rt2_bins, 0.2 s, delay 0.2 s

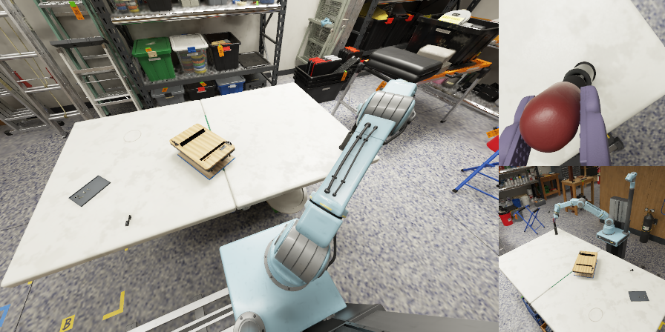R 471 -616 217, 42 -21 -88, -46 -89 0, 34. Base. Camera 11 159 709, 59 -21 -78, -34 -94 0

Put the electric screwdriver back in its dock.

0 128 128 125 128 128 128 164 128 128 128
